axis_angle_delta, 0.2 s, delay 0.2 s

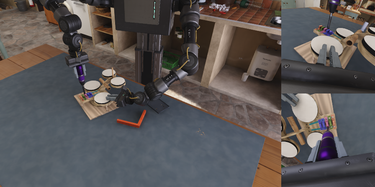R 489 -261 216, 0 0 -100, 77 -63 0, 34. L 497 -98 90, -8 -97 -22, -100 8 0, 9. Camera 1305 314 823, -76 -20 -62, -26 96 0

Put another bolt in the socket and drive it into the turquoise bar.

right position: 0.0 0.0 -0.5; rotation: 0.61 0.79 0.03 0.1; gripper: 2.5
left position: 0.0 0.1 -0.3; rotation: 0.99 0.05 0.12 0.4; gripper: 1.0
